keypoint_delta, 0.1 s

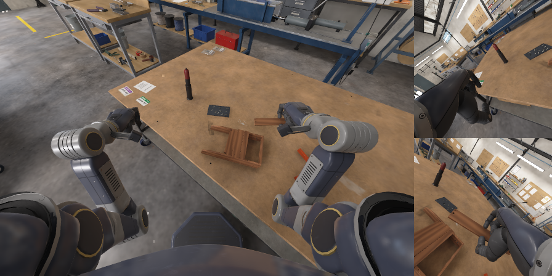R 270 388 343, 0 94 34, -1 -34 94, 11, tips 17 29 106, 17 65 107, 6 45 62, -10 43 56, -22 42 51. L -268 416 344, 0 94 34, 0 34 -94, 26, tips 16 -19 106, 16 -75 108, 6 -44 74, -10 -40 66, -21 -39 60. Base. Head 0 55. Camera 669, 0 82 57, 100 0 0

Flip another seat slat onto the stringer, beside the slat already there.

R500500500500496511500503490t501512494i502488495m500500500r500500500l500500500 L500500500t501501500i500500500m500500499r500500500l500501500 B500500498
